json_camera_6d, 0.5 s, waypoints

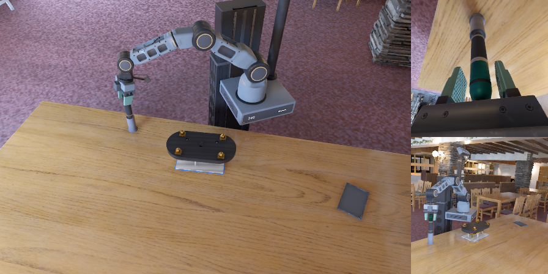R -369 -176 1368, -18 75 64, 57 61 -56, 50. Base. Camera 1088, 1 -68 -73
{"arm": {"position": [-0.369, -0.176, 1.368], "rotation": [0.805, -0.260, 0.533, 0.565, 0.609, -0.556], "gripper": 0.050}, "base": [0.000, 0.000, 0.000]}

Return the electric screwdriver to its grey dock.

{"arm": {"position": [-0.369, -0.217, 1.324], "rotation": [0.805, -0.260, 0.533, 0.565, 0.609, -0.556], "gripper": 0.050}, "base": [0.000, 0.000, 0.000]}
